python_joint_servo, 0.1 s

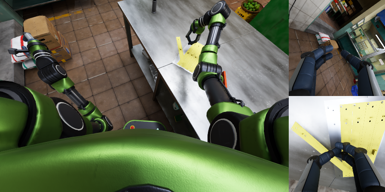R joints 12 53 60 37 -95 120, 757 -302 815, -1 0 -100, -55 -83 0, 0, tips 0 1 139, 12 4 144, -12 -2 141. L joints 40 2 136 11 -28 129, 468 597 1011, 48 86 -17, 63 -20 75, 19, tips 0 19 145, 12 -18 147, -12 -18 147. Torso joints 399. Base. Camera 90 3 1378, 36 2 -93, 6 -100 0
right.servo_j([0.218, 0.921, 1.042, 0.647, -1.653, 2.102])
right.gripper.move(0.000)
right.move_thumb(0.000, 0.001, 0.139)
right.move_index(0.012, 0.004, 0.144)
right.move_middle(-0.012, -0.002, 0.141)
left.servo_j([0.702, 0.034, 2.382, 0.193, -0.496, 2.254])
left.gripper.move(0.019)
left.move_thumb(0.000, 0.019, 0.145)
left.move_index(0.012, -0.018, 0.147)
left.move_middle(-0.012, -0.018, 0.147)
torso.move(0.399)
base.move(0.000, 0.000, 0.000)

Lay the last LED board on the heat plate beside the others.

right.servo_j([0.232, 1.026, 0.836, 0.649, -1.577, 2.027])
right.gripper.move(0.019)
right.move_thumb(0.000, -0.019, 0.145)
right.move_index(0.012, 0.018, 0.146)
right.move_middle(-0.012, 0.018, 0.147)
left.move_thumb(0.000, 0.018, 0.145)
left.move_index(0.012, -0.017, 0.147)
